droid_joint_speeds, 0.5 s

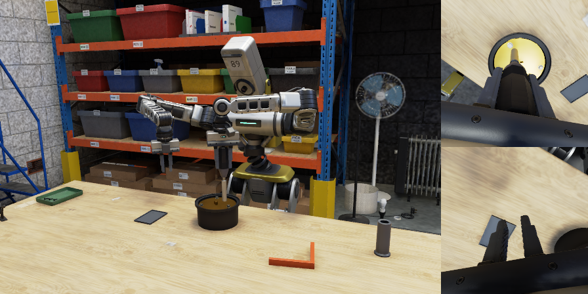R joints 124 63 -120 121 -77 83 -165, 369 -262 163, -1 1 -100, -61 79 1, 19. L joints 115 17 -103 83 -66 88 94, 462 42 235, 0 0 -100, 50 -86 0, 34. Torso joints 332. Base. Camera 1634 596 602, -88 -42 -23, -43 90 -3

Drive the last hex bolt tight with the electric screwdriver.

[0.00, 0.00, 0.00, 0.00, 0.00, 0.00, 0.00, 0.82, -0.01, 0.03, -0.01, 0.03, -0.02, -0.02, 0.00, 0.78, 0.000, 0.000, 0.000, 0.000]
